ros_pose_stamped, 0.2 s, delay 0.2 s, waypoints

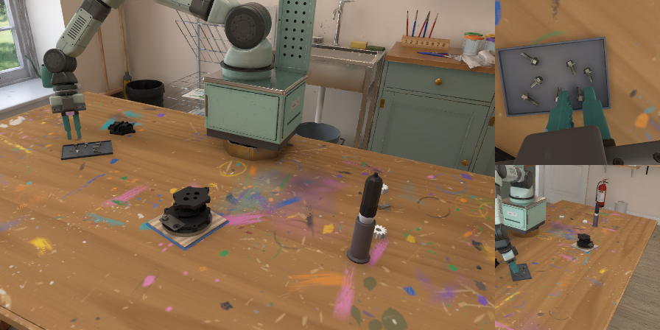R 280 -487 45, 22 26 -94, 77 -64 0, 17. Camera 1057 463 545, -80 -37 -47, -43 90 3
pose: {position: {x: 0.2799, y: -0.4871, z: 0.0449}, orientation: {x: -0.893, y: -0.415, z: -0.158, w: 0.074}}
gripper: {position: 0.0167}

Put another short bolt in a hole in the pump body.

pose: {position: {x: 0.2809, y: -0.4845, z: 0.0409}, orientation: {x: -0.865, y: -0.403, z: -0.269, w: 0.128}}
